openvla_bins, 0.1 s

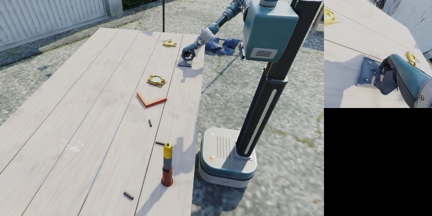R 176 -332 1467, -5 80 59, -90 -29 31, 0, tips 17 38 106, 19 51 108, 7 44 71, -10 40 63, -21 39 57. Base. Camera 1538, -1 -73 -69

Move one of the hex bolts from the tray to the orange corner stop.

128 127 126 128 128 128 0 128 128 128 128 128 128 128 128 128 128 128 128 128 128 128 128 128 128
